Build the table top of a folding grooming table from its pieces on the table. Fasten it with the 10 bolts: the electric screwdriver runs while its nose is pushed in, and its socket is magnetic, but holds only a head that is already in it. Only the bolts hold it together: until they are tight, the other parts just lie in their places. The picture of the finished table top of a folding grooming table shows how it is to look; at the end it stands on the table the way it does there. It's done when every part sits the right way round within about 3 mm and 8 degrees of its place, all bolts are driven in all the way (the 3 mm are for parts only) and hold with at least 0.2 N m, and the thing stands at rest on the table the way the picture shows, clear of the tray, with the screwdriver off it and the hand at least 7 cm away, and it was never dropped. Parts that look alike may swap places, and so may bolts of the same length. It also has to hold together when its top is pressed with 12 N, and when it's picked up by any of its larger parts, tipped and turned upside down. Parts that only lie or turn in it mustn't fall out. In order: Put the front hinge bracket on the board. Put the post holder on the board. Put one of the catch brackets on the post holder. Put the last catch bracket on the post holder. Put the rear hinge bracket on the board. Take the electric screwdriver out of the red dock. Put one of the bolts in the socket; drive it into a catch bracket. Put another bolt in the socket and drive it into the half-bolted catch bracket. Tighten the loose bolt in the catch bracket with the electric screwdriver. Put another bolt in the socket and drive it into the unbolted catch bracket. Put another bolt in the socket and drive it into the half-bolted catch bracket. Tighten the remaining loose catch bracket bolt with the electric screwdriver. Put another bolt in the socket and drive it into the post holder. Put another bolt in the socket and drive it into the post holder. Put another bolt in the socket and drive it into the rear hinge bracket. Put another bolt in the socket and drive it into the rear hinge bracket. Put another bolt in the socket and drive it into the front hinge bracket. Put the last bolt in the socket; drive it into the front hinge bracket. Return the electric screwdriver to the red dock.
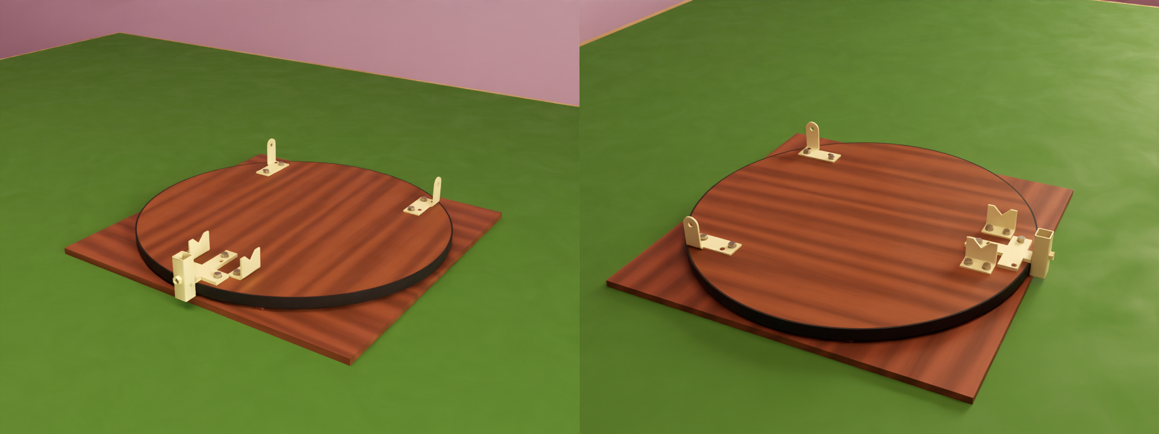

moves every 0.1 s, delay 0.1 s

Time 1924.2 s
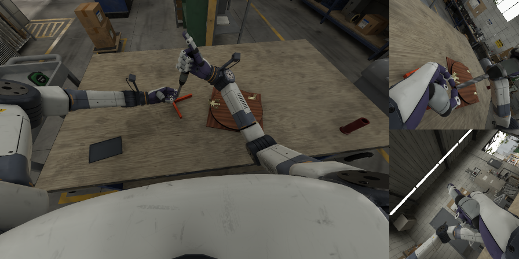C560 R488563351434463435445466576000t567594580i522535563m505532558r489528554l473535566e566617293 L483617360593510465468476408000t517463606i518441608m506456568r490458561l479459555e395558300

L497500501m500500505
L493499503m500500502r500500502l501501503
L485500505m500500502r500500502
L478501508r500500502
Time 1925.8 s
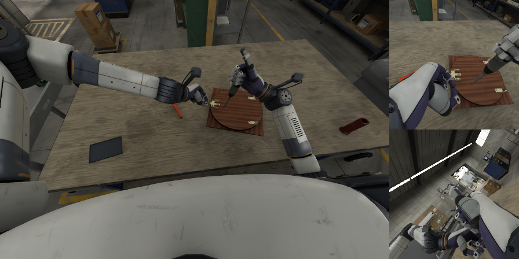C560 R534573346406477476481478596000t567594580i522535563m505532558r489529554l473535566e602618261 L519609346565576489500485401000t518461605i519445607m506457569r490459560l479460555e413533309

R552509494498515493500 L544492485507494521500e564493513
R549509494499515493500 L538493487506495518500r500500502
R546510494499514494500e513488465 L532494488504496515500m500500502r500500502l500500502e550499504
R542511494499513495500 L526496490503497511500m500500503r500500502e537509503
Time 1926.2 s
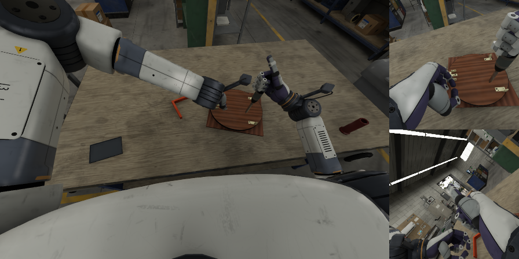C560 R555578344401485498501482598000t567594580i522535563m505532558r489529554l473535566e611614245 L535606340542591501510496401000t518463607i519443608m506457571r490459563l479461557e439528314

R530514496499509496500 L516498494502498507500r500500502l500500502e523511502
R515519498499505497500 L507499498
R505522500 Lr500500501
R501519500 L500500500500500500500
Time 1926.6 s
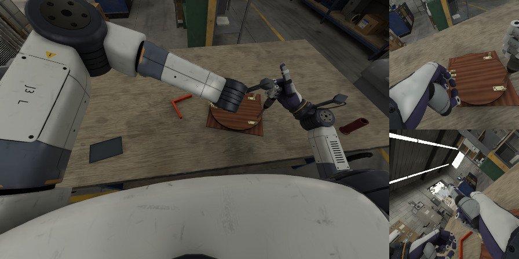C560 R566584343401489509511483598000t567594580i522535563m505532558r489529554l473535566e612612235 L541606338534594504513499401000t518463607i519443608m507457574r490459565l479461560e450531314

R500512499 L500500500
R500505499500500499500
hold
hold
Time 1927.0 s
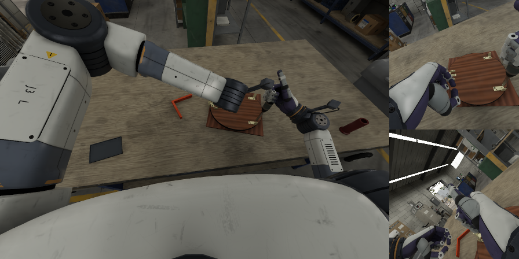C560 R566589343401489510511483598000t567594580i522535563m505532558r489529554l473535566e609614234 L541606338533594504513499401000t518463607i519443608m506457574r490459566l479461560e450531314

hold
R500499500
hold
hold
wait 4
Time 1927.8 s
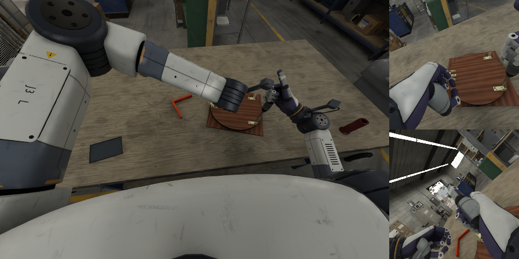C560 R567589343401490510511484598000t567594580i522535563m505532558r489529554l473535566e609614234 L541606338534594504513499401000t518463607i519443608m506457574r490459566l479461560e450531314

hold
hold
hold
hold
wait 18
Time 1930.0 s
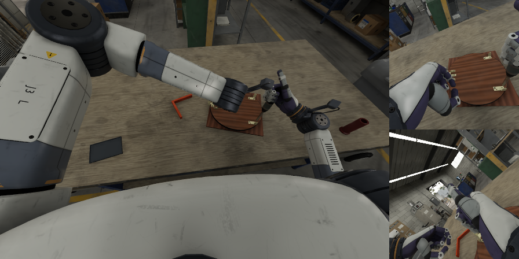C560 R567589343401490510511484598000t567594580i522535563m505532558r489529554l473535566e609614234 L541606338534594504513499401000t518463607i519443608m506457574r490459566l479461560e450531314

hold
hold
hold
hold
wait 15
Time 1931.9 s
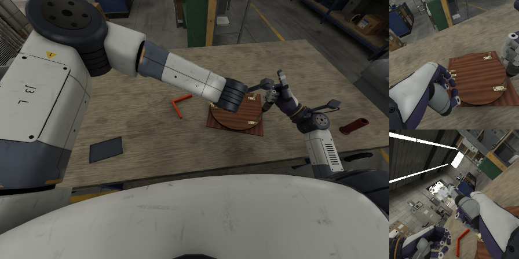C560 R567589343401490510511484598000t567594580i522535563m505532558r489529554l473535566e609614234 L541606338534594504513499401000t518463607i519443608m506457574r490459566l479461560e450531314

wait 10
R499500499
R498501498
R498503497
R498504498
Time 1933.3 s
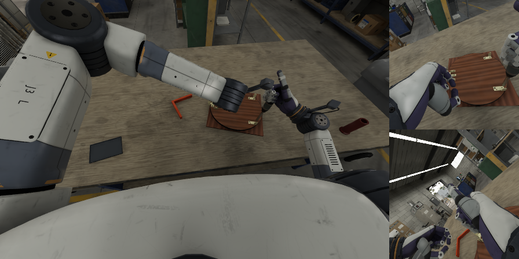C560 R566590343401490510511484598000t567594580i522535563m505532558r489529554l473535566e609614234 L541606338534594504513499401000t518463607i519443608m506457574r490459566l479461560e450531314

R499504499
R499504500
R500503500
hold
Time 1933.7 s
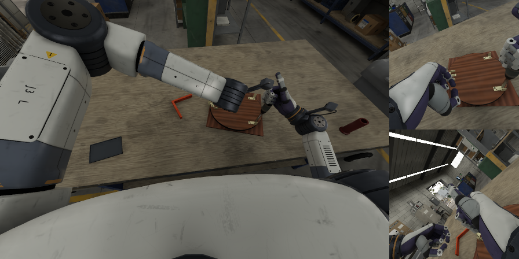C560 R566591342401490510511484598000t567594580i522535563m505532558r489529554l473535566e608615233 L541606338534594504513499401000t518463607i519443608m506457574r490459566l479461560e450531314

hold
hold
R500499500
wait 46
R500500500
R500501500
hold
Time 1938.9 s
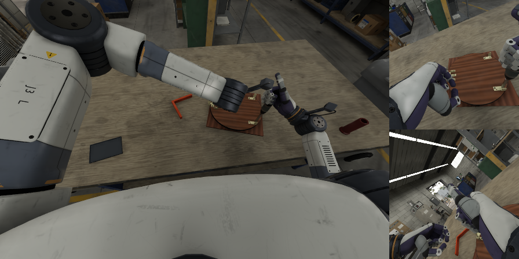C560 R566592342401490510511484598000t567594580i522535563m505532558r489529554l473535566e608615233 L541606338534594504513499401000t518463607i519443608m506457574r490459566l479461560e450531314

R500501500
R500501500
R500501499
hold
